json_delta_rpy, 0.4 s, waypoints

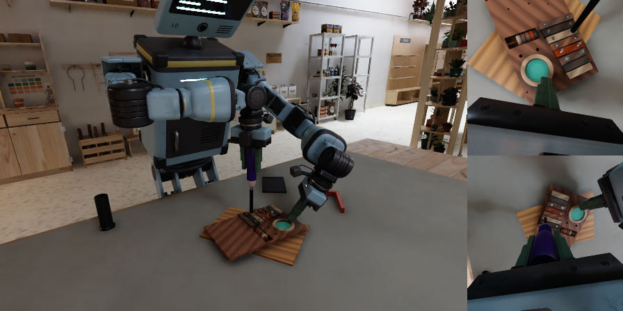R 424 3 190, -2 2 -100, 90 45 -1, 34. L 533 72 44, -34 -41 -84, -76 64 -1, 0. Base. Camera 1022 -445 472, -80 51 -31, 55 83 -3

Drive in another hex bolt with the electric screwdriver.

{"right": {"position": {"x": 0.9, "y": 0.2, "z": 0.0}, "rotation": {"roll": 0.0, "pitch": 0.1, "yaw": 0.0}, "grip": 0.18}, "left": {"position": {"x": -1.8, "y": 1.7, "z": -9.9}, "rotation": {"roll": 0.9, "pitch": 0.1, "yaw": 0.3}}, "base": {"forward": 0.3, "left": 0.4, "turn_left": 0.0}}
